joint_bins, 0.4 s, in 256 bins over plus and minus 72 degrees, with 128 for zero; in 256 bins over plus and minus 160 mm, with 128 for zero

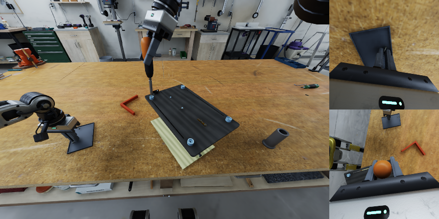R joints 126 1 -125 49 -13 86 102, 492 46 336, -20 46 -87, 91 41 0, 34. L joints 68 72 -81 97 -98 79 -157, 418 398 18, 0 0 -100, 3 100 0, 7. Torso joints 329. Base. Head -2 42. Camera 123 -3 449, 74 -3 -67, -3 -100 0

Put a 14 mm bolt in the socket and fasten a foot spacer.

128 127 128 127 128 129 128 57 127 128 128 127 128 128 128 1 128 128 128 128 128 128
